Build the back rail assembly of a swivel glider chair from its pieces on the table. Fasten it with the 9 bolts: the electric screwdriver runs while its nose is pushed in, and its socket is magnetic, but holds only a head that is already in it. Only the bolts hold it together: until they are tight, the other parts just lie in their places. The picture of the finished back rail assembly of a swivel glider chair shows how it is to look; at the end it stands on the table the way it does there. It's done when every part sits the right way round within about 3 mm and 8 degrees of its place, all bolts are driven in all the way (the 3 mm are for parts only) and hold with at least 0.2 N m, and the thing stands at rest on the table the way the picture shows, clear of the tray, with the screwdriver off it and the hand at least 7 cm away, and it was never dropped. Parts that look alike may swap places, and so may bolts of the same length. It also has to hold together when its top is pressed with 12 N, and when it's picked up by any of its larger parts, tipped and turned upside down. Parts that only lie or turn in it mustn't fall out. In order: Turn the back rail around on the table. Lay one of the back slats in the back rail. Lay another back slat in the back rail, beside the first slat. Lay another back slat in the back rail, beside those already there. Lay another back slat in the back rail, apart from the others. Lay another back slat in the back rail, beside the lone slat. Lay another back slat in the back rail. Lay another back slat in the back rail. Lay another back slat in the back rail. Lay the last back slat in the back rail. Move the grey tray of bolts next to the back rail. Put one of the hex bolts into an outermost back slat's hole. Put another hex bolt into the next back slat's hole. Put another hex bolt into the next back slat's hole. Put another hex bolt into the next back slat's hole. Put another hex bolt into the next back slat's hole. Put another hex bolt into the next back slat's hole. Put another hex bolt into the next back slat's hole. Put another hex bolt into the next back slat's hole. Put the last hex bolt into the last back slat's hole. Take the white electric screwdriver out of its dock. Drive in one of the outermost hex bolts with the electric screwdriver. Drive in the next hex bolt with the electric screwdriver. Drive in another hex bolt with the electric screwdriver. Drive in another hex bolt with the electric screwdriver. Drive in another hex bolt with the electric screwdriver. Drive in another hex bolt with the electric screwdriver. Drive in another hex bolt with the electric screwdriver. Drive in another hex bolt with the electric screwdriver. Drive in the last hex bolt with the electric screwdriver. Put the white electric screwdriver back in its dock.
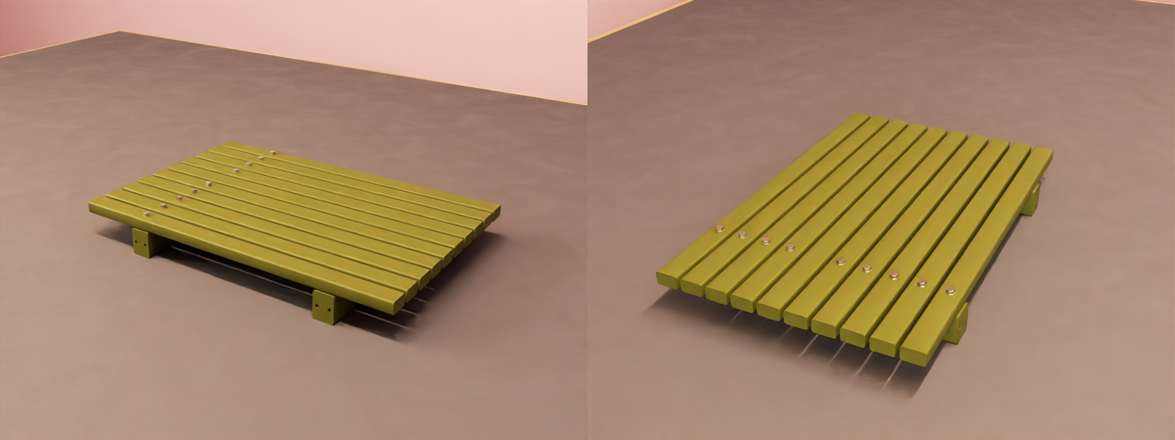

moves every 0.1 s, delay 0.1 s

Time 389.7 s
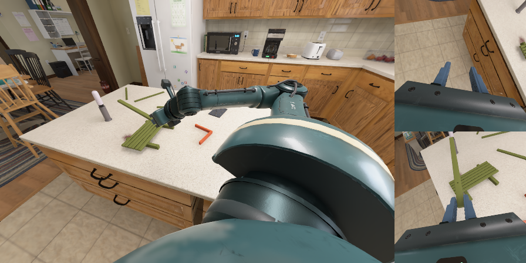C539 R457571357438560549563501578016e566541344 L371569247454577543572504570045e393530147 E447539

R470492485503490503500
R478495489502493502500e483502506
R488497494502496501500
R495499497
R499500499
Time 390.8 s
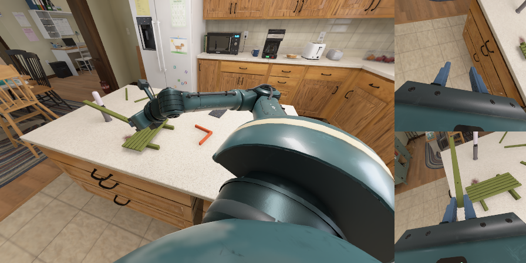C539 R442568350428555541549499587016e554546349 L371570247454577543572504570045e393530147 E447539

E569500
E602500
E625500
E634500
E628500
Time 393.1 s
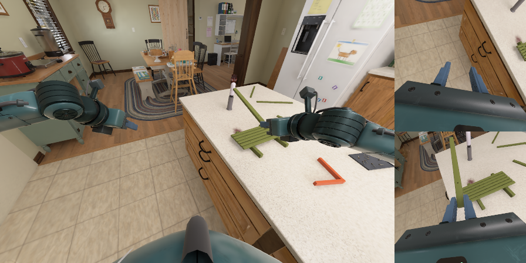C539 R563568347489555583599499514016e631546258 L438570342506577563599504485045e372530261 E500539

R500500500 B517524461
B519526457
B521528454
B523530451
B525532448
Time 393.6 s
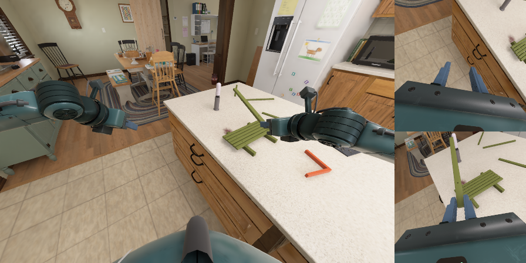C539 R563568347489555583599499514016e631546258 L438570342506577563599504485045e373530260 E500539

B526534445
B527535443
B528536440
B529536438
B529537438
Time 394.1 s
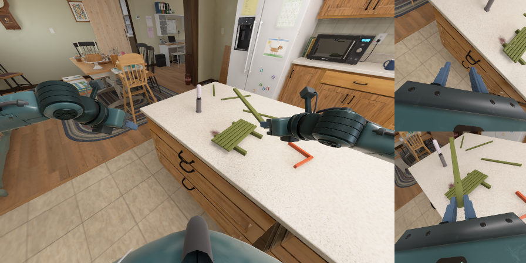C539 R563568347489555583599499514016e631546258 L438570342506578563599504485045e373530259 E500539

B529538437
B529538436
B530539436
B530538437
B530538437
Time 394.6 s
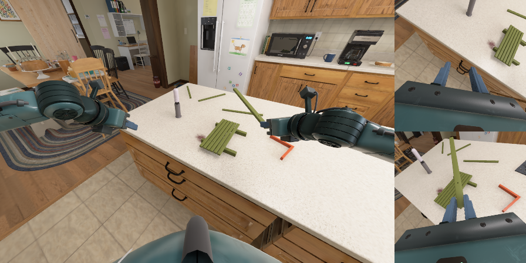C539 R563568347489555583599499514016e631546258 L438570342506578563599504485045e373530259 E500539

B529537438
B528537439
B527535441
B527534443
B526533446
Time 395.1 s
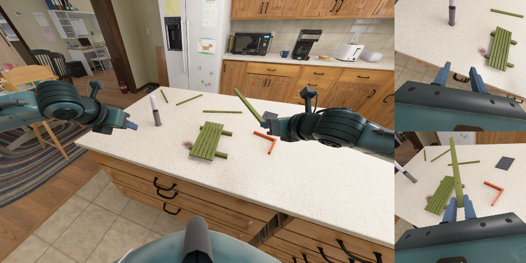C539 R563568347489555583599499514016e631546258 L438570342506578563599504485045e373530259 E500539

B524531449
B522529452
B520527455
B519526458
B517523462
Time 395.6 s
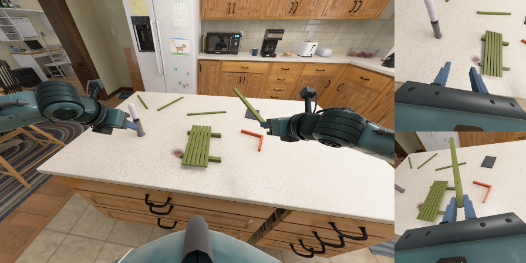C539 R563568347489555583599499514016e631546258 L438570342506578563599504485045e373530260 E500539

B515520467
B513518471
B511516475
B509513480
B507509485
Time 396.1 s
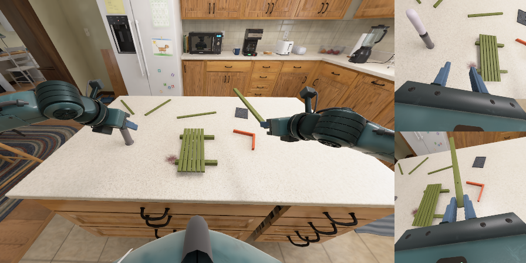C539 R563568347489555583599499514016e631546257 L438570342506578563599504485045e373530262 E500539

B505506490
B502503494
hold
hold
hold
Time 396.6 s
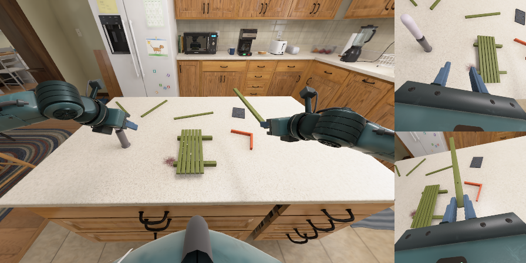C539 R563568347489555583599499513016e630546257 L438570342506577563599504485045e372530263 E500539

hold
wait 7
R498501500
R494504499500500500500
R488509497499501500500
R480516496497502499500
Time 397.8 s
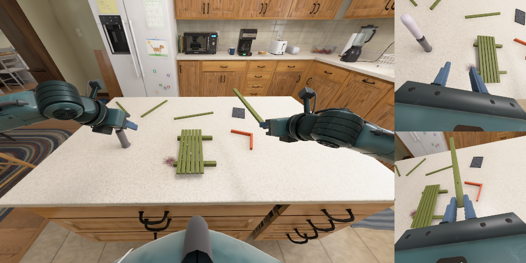C539 R562569346489555583599499513016e630546258 L438570342506577563599504485045e372530263 E500539

R472522496496502499500
R465527495496502499500
R461530494496502499500
R460532493497502500500
R460531493498502500500
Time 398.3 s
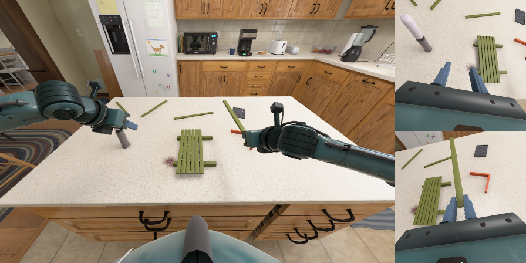C539 R547581344494561579600498509016e620556273 L438570342506577563599504485045e372530263 E500539

R461529493499502500500
R461528493499502500500
R461529492500502501500
R464529492501502501500
R470529493501502501500
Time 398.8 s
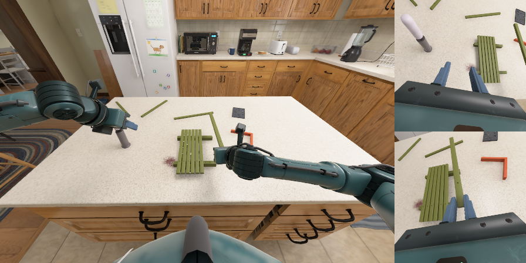C539 R526597340497563578600499505016e601570287 L438570342506577563599504485045e372530263 E500539

R477529495
R485528497
R492527498501500500500
R497523500
R499518500
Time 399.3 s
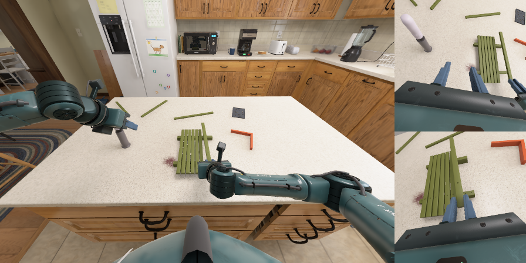C539 R515613338498562578600499503016e591580288 L438570342506577563599504485045e372530263 E500539

R500513500
R500508499
hold
R501501500
hold
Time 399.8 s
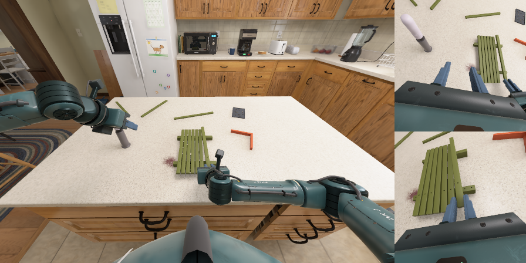C539 R514619338498562578600499503016e590582286 L438570342506577563599504485045e372530263 E500539

R500500500
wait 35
R500501500
R501503500
R501504500
R501505501
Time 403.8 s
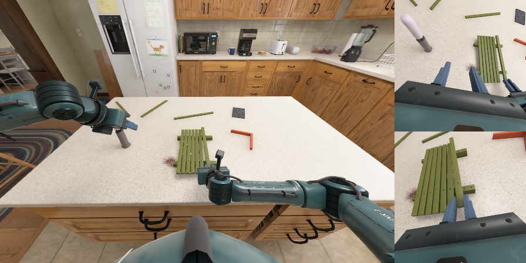C539 R515620338498562578600499503016e590582286 L438570342506577563599504485045e372530263 E500539

R501506501500500499500
R501506500
R501505500
R501505500
R501504500
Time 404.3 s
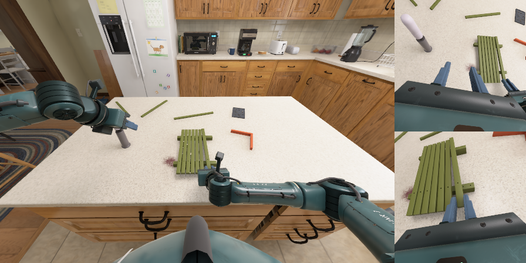C539 R515623338499562578600498503016e590583285 L438570342506577563599504485045e372530263 E500539

R500504500
R500503500
R500504499
R501504500
hold
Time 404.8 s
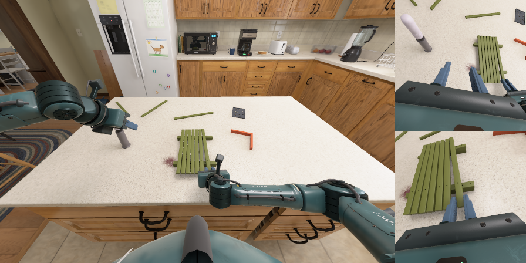C539 R515625338499561579600498503017e590584285 L438570342506577563599504485045e372530263 E500539

R500500500500500500500
hold
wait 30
R500500500499501500500
R501500500
R502501501499500500514
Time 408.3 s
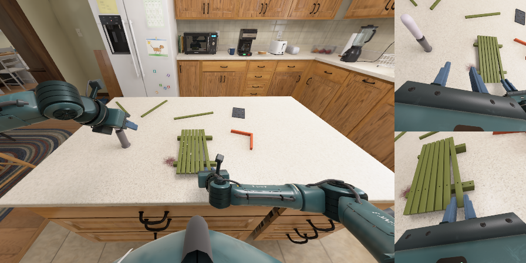C539 R515624338499562579600499503017e590584285 L438570342506577563599504485045e372530263 E500539

R501500501500500499504
hold
R500499500
R500498500
R500496500
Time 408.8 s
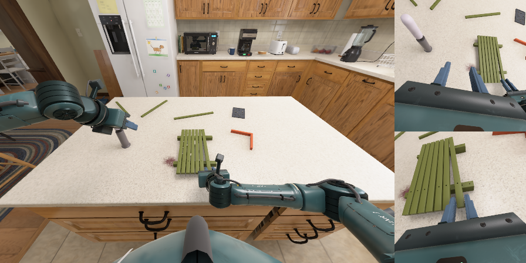C539 R516624338499562579600498503021e590584285 L438570342506577563599504485045e372530263 E500539

R500494500
R500492500
R501490499499501500500
R503492498499503501500
R506496498500505501500
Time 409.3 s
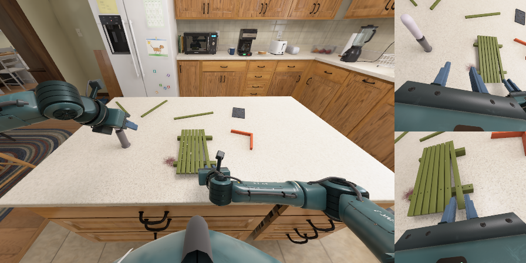C539 R516620338500562578600498502021e591583286 L438570342506577563599504485045e372530263 E500539

R510499498500505500500
R513499500
R516500501
R516502501
R511505500
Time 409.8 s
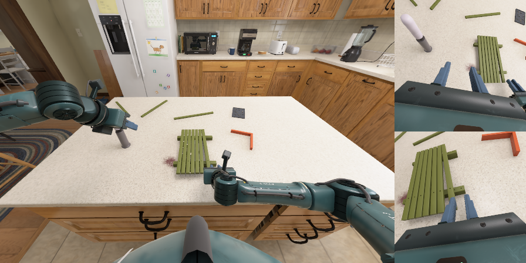C539 R522620337504562578600498496021e594582284 L438570342506577563599504485045e372530263 E500539

R505508500
R501510500
R499509500
R495506500
R493503500
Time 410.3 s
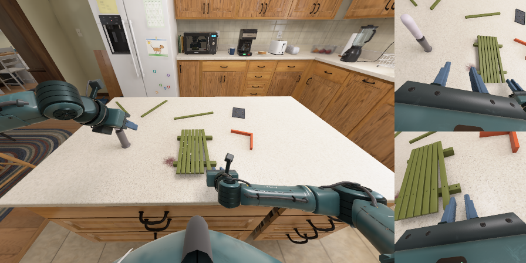C539 R524624337504562578600499497021e596582282 L438570342506577563599504485045e372530263 E500539

R492501500
R492500499
R493499499
R496500500
R498500500
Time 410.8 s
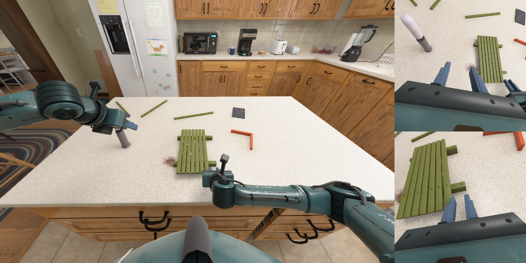C539 R520624337504562578600499497020e593584283 L438570342506577563599504485045e372530263 E500539

R499500500
hold
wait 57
R501497500
R502494500
R503485500
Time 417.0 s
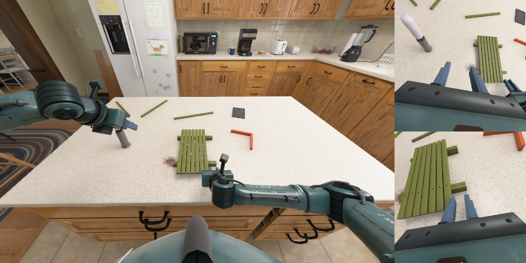C539 R520623337504562578600498497021e592584284 L438570342506577563599504485045e372530263 E500539

R505477500500500500506
R510469502498499500500
R516464504496499499518
R523462505494500498500
R530463505493500497510
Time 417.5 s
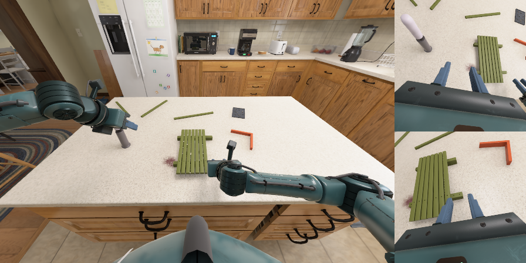C539 R526608338503565576600498498039e597577285 L438570342506577563599504485045e372530263 E500539

R534464505492499498500
R536465505492498498500
R536464506493497499500
R536464507495496500500
R536464507496495501500
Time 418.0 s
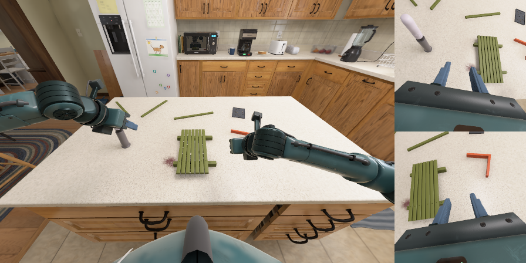C539 R544589341503575566600494502045e612561282 L438570342506577563599504485045e372530263 E500539

R536464507497494502500
R532468507498494502500
R527473506499495502500
R520481504500496502500
R514487503500497501500
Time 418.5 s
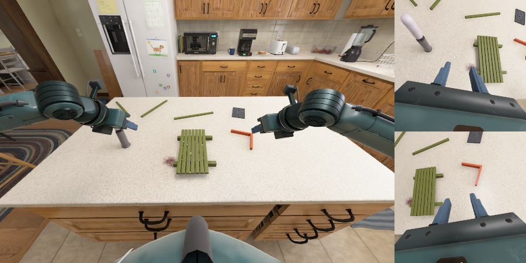C539 R561572344494577563599498512045e624549269 L438570342506577563599504485045e372530263 E500539

R507494502
R502498501
hold
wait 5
B500501500
B499502499
